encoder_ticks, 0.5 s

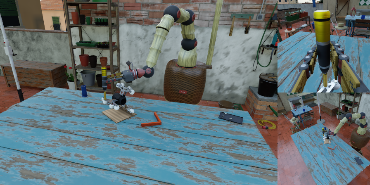R joints 25 26 48 77 -127 59 -24, 641 -492 261, 35 -92 -19, -93 -36 2, 30. Torso joints 263. Base. Camera 1643 -17 664, -89 -23 -41, -25 97 2
2333,2344,2591,2924,605,2714,1772,30,263,0,0,2048

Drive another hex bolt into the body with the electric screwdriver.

2333,2330,2591,2933,606,2709,1773,0,263,0,0,2048
